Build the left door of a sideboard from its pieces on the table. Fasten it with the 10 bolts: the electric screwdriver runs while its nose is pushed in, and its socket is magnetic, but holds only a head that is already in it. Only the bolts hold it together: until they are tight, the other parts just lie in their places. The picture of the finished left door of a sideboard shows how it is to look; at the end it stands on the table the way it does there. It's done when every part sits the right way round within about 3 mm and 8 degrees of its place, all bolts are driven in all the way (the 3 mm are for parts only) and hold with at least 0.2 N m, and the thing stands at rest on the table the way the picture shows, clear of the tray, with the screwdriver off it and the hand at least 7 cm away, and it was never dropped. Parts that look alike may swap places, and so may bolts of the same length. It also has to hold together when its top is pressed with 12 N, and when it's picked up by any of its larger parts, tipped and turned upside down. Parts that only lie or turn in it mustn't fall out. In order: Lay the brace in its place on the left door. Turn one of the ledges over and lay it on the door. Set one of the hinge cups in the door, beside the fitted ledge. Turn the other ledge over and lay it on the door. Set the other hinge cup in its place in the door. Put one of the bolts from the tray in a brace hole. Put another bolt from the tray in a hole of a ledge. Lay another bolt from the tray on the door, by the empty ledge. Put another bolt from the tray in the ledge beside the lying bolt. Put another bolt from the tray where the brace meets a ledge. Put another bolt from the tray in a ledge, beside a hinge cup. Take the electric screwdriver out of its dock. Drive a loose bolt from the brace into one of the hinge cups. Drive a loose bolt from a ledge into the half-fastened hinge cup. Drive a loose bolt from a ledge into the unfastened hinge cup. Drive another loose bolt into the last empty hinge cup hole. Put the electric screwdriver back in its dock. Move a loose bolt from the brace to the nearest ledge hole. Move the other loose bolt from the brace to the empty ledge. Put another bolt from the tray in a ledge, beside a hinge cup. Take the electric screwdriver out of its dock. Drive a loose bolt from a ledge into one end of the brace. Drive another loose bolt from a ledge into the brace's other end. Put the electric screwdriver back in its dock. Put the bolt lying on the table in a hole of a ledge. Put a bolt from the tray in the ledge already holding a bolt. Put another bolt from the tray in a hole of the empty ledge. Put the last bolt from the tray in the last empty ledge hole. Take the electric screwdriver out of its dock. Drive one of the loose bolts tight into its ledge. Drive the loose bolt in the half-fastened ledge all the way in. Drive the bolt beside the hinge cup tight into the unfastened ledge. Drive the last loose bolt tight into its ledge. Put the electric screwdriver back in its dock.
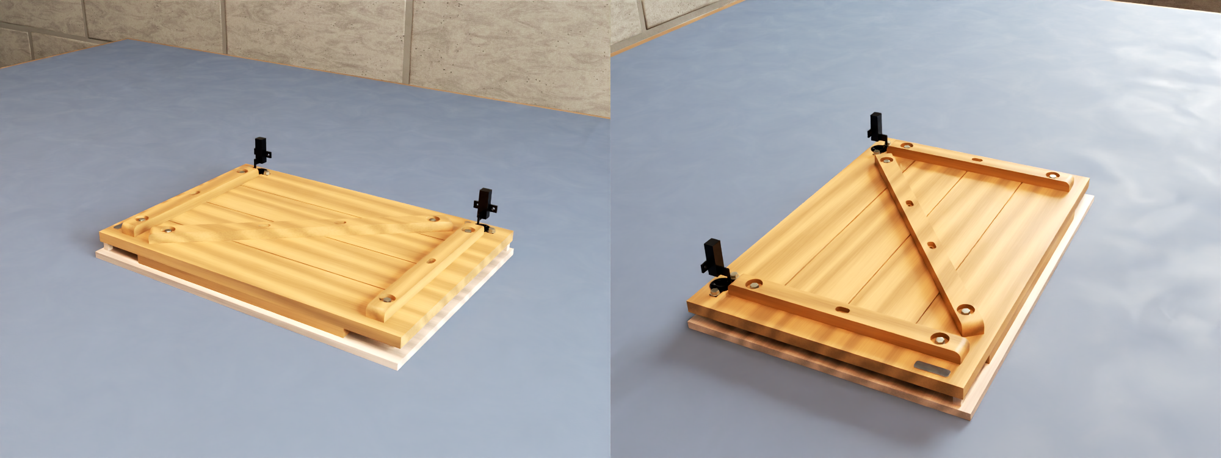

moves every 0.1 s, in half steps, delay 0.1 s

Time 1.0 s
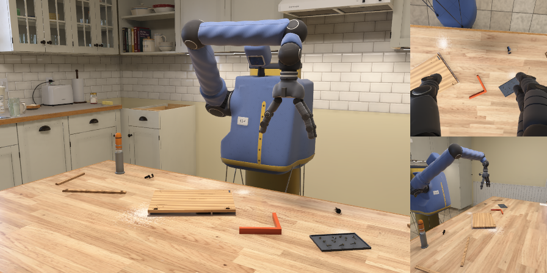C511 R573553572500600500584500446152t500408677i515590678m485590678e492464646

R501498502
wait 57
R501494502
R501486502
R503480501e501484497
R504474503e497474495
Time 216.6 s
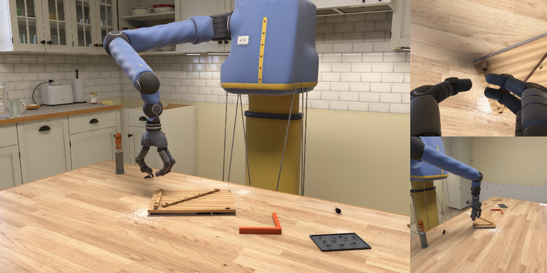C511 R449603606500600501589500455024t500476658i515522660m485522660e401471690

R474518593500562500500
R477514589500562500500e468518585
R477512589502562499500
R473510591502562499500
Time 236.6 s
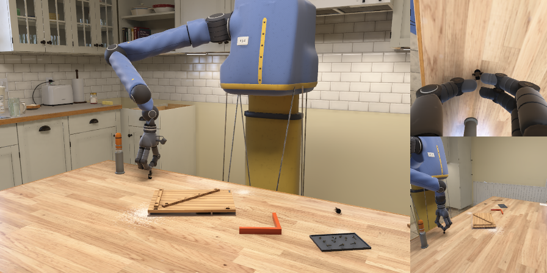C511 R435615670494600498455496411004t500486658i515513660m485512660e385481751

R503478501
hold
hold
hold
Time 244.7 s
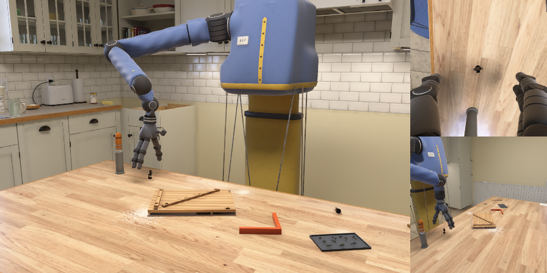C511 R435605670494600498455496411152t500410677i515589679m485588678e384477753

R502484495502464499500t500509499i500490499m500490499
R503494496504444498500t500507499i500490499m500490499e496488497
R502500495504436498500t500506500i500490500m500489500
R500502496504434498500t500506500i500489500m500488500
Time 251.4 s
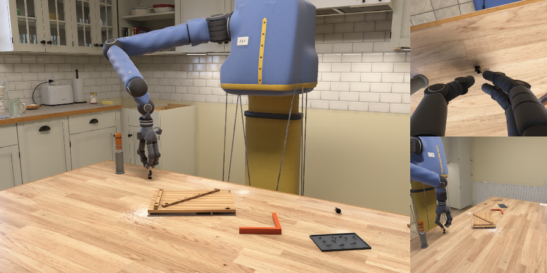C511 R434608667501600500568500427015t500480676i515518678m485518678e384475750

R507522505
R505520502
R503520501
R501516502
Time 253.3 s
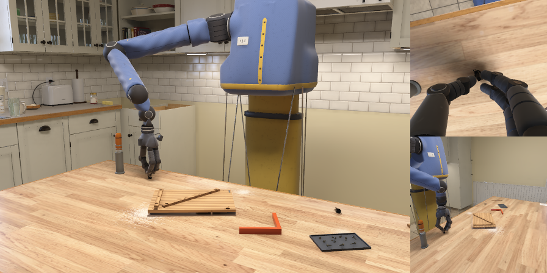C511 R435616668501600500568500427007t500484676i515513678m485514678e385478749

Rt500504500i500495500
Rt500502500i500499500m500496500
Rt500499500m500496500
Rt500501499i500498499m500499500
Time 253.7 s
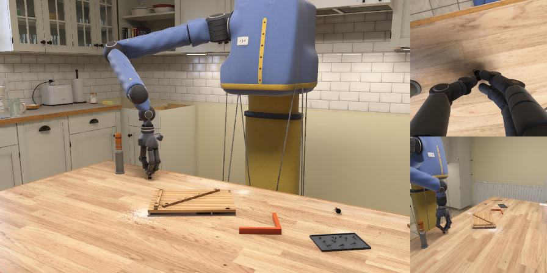C511 R435616668501600500568500427001t500487677i515510679m485510678e385478749

Rt500505498i500495498m500499499
Rt500509497i500492497m500497498
Rt500510496i500491496m500495497
Ri500490496m500496498
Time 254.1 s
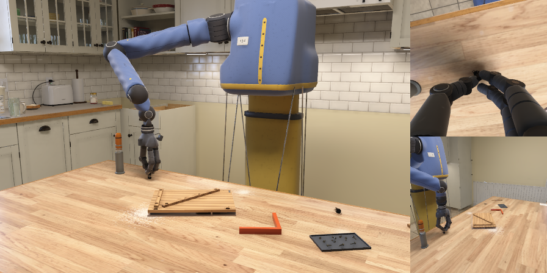C511 R435616668501600500568500427000t500489676i515510678m485507676e385478749

hold
Rt500507497m500499500
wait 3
R502494499
R502482499
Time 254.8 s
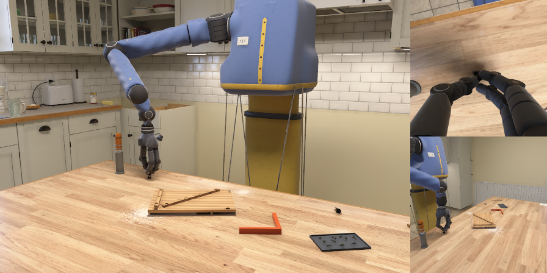C511 R435616668501600500568500427000t500490676i515510678m485505676e385478749

R505468496
R508468480500504500500
R510476462500510500500i500489496
R516484441500522500500e505500446
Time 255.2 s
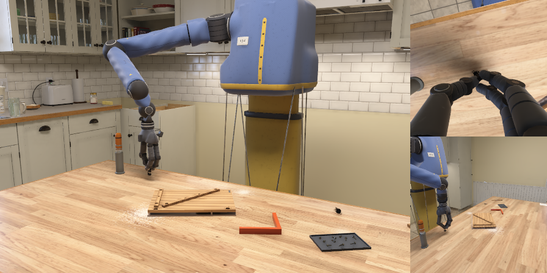C511 R436610665501600500566499425000t500490676i515510678m485505676e384477748

R518486427498534501500
R521488416498538501500
R523490411498536501500
R523490406498536501500
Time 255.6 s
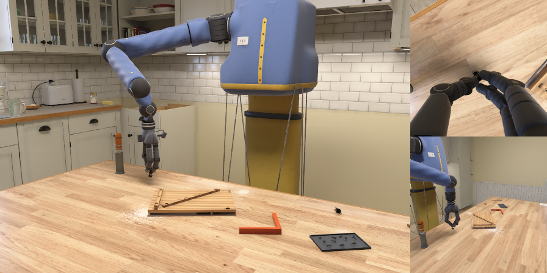C511 R439608650501600499549499413000t500490676i515510679m485505676e386478734

R521488407498536501500e520510423
R520490404497538499500
R520490399497536499500
R519492402498536501500
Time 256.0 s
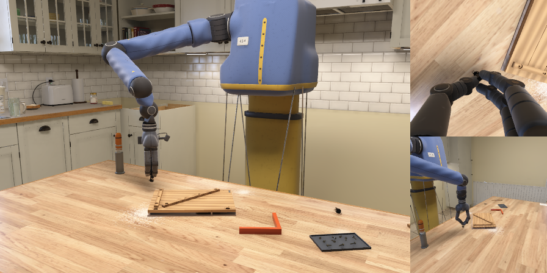C511 R443607627501600498519498402000t500490676i515510679m485505676e391481716

R518492400496536502500i500489495e533512426
R520490404496536500500
R521486407496536500500
R522486404497536499500
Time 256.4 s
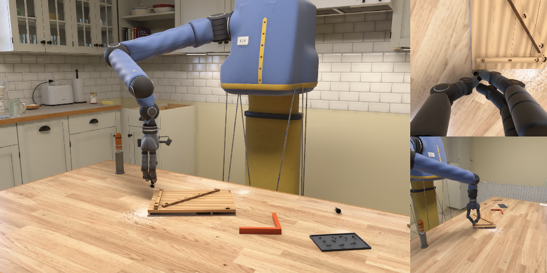C511 R447605605500600496491496400000t500490676i515510678m485505676e399484699

R521486403497536499500t500506498e544506425
R521488401496536500500
R519490402496536500500
R519492406497538499500t500507497
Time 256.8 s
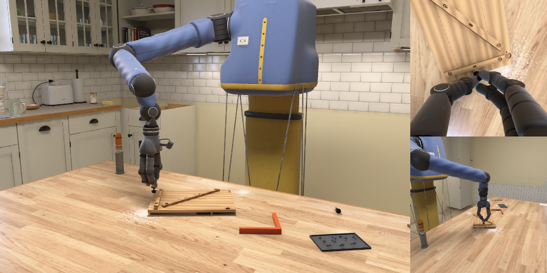C511 R451603583500600495464495407000t500489676i515510678m485505676e408485683

R518492413497538499500
R516494432496532500500
R512496452496524502500
R508498467498512501500e526500472
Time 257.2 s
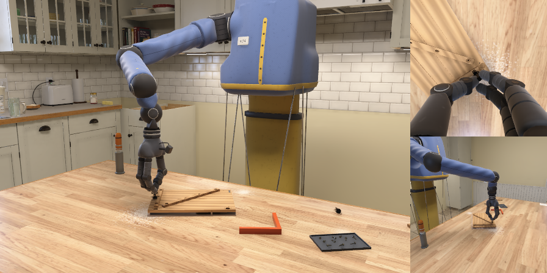C511 R454603565500600494441495420000t500490676i515510678m485505676e419488669

R511502472
R508510485498500501500
R506518495
R503512501
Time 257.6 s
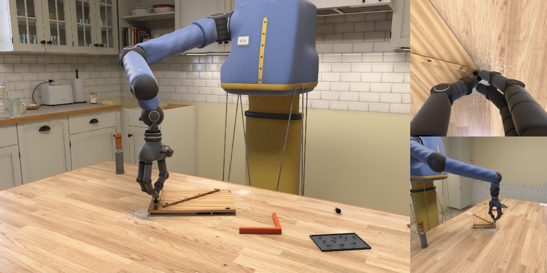C511 R456604560500600493438495422000t500490676i515510678m485505676e424488664

hold
hold
hold
hold
hold
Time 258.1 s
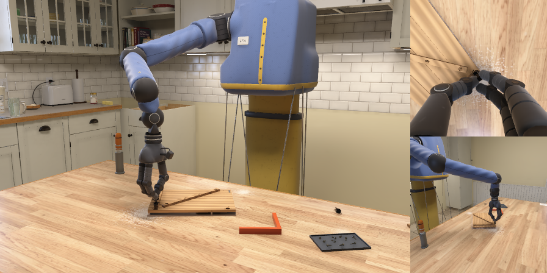C511 R456606560500600493438494422000t500490676i515510678m485505676e424489664

hold
hold
hold
Ri500489495
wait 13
R502500504496502500500
R501504506487504502500
R500506509483504502500
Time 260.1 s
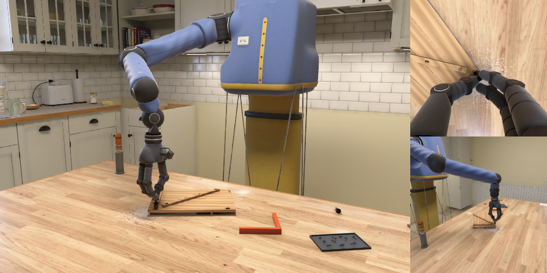C511 R456606560500600492438494422000t500490676i515510678m485505676e423490666

R501506511479504502500
R502508508482504500500t500506498
R503510505
R503506501497502499500
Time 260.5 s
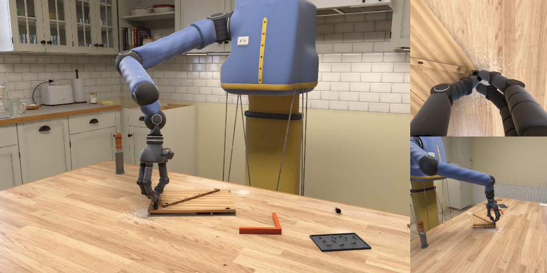C511 R456608562498598479435483426000t500490676i515510678m485505676e417494676

R503502501
R503498501498500501500
hold
hold
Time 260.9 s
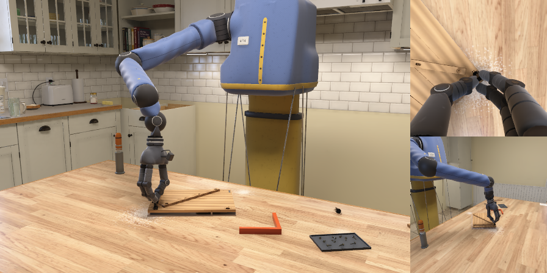C511 R456610562498597478435482426000t500489676i515509678m485505676e416495677

hold
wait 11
R503498501
hold
R503500501
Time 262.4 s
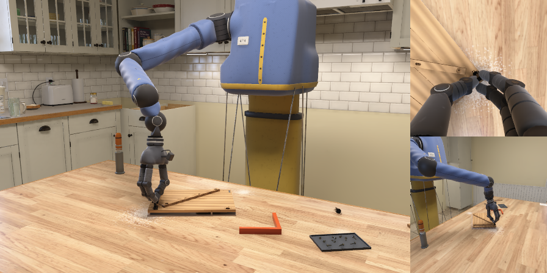C511 R456610562498597477435482426000t500489676i515509678m485505676e416495677

R503502501
hold
R501496502
hold
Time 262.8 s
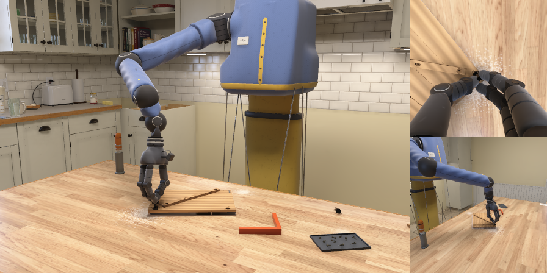C511 R456610562498597477435482426000t500489676i515509678m485505676e416495677

hold
Ri500489495
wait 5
R503498501
R502500504
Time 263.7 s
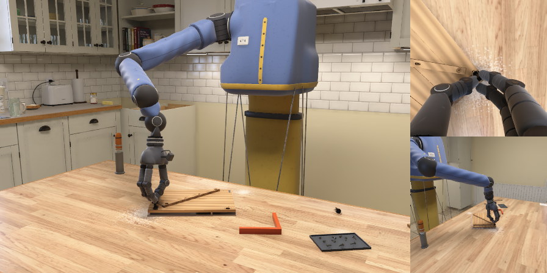C511 R455610562498597477435482426000t500489676i515509678m485505676e416495677

R500500504
R500500504502500499500
R500500504
R503500505
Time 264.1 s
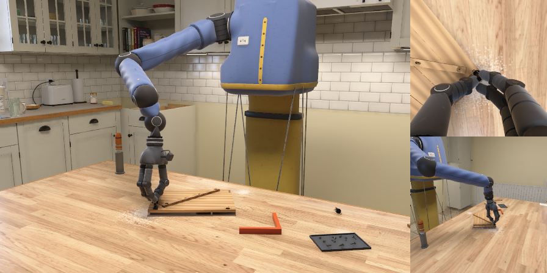C511 R455610562498597477435482426000t500489676i515509678m485505676e416495677

R503500505503500501500t500507497
R504500503507500501500
R504500498512500501500
R503500496512500501500
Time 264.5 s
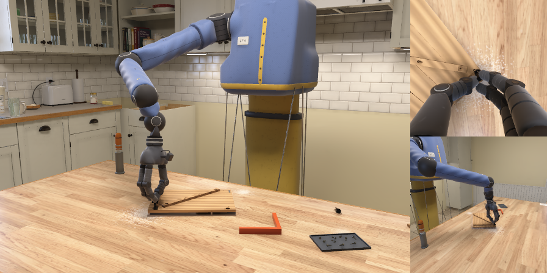C511 R455610563499598479435483426000t500489676i515509678m485505676e417495676

R501500497512500501500
R501500497512500501500i500490496
R500502496510500502500
R503502496510500502500
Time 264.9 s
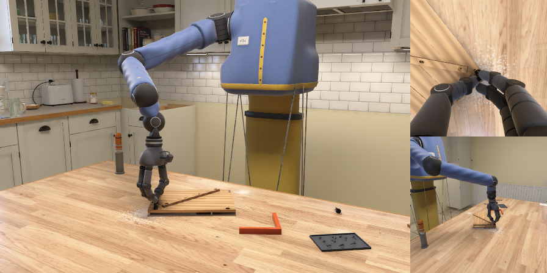C511 R455610562499599488435490425000t500489676i515509678m485505675e421493670

R501502497510500502500
R501502497509500500500
R504502498507500501500
R502502499
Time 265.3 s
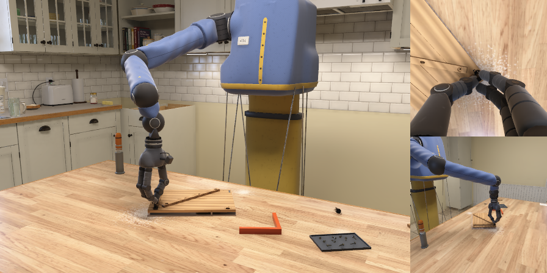C511 R455610561499600493435494424000t500489676i515509678m485505675e426493665

R502502499
R501502502
hold
hold
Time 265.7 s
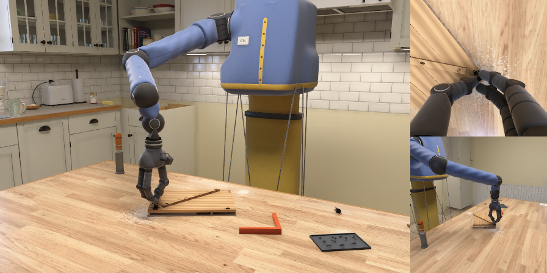C511 R456610561498600495435495424000t500490676i515509678m485505675e427492663

hold
hold
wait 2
R500504504498500501500
R500506504
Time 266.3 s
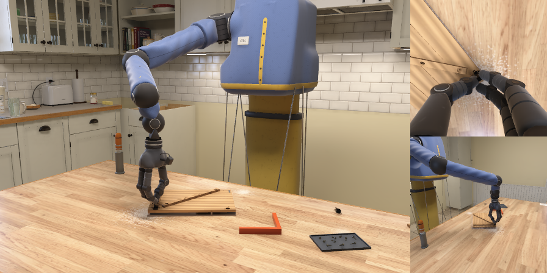C511 R456610561498600495435495424000t500490676i515509678m485505675e427492663

R501506506498500501500
R502508504497500499500
R502508504496500500500m500499500
R503496501500500500500t500506497i500494498
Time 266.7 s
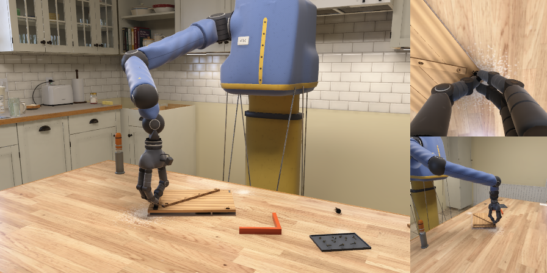C511 R455611561499600493435494424000t500492675i515506677m485505675e426493665

hold
hold
R503498501t500505498
Rm500498499
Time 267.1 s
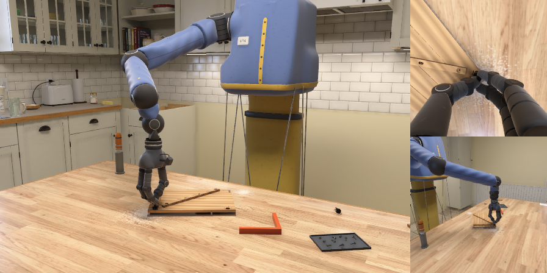C511 R455611561499600493435494424000t500493674i515506677m485505676e426493665

hold
Ri500493497
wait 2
Rt500503499i500496499m500499500
Rt500501500i500499500m500499500
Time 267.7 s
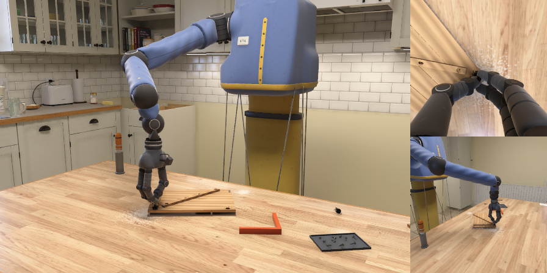C511 R455611561499600493435494424000t500493675i515506677m485504675e426493665

Rt500499500i500501500m500501500
Rt500497500i500503500m500503500
Rt500496500i500504500m500504500
Rt500493500i500508500m500508501
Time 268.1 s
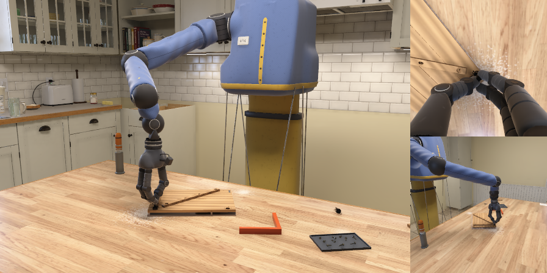C511 R455611561499600493435494424000t500491675i515508677m485506676e426493665

Rt500489501i500510500m500510501
Rt500490502m500509502
Rt500495501
Rm500503502
